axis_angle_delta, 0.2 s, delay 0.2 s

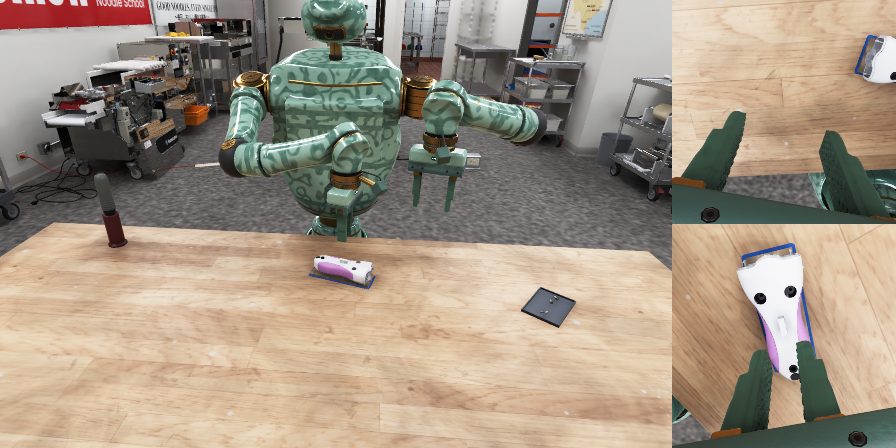R 482 55 880, 0 -1 -100, 96 -28 0, 20. L 478 245 964, 0 0 -100, -28 -96 0, 57. Base. Camera 1311 100 1326, -89 -7 -45, -8 100 1

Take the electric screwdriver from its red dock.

right position: 0.0 0.0 0.0; rotation: -0.34 0.49 0.80 0.1
left position: 0.0 0.0 0.0; rotation: -0.99 0.13 0.08 0.1
base: -0.1 0.6 0.0
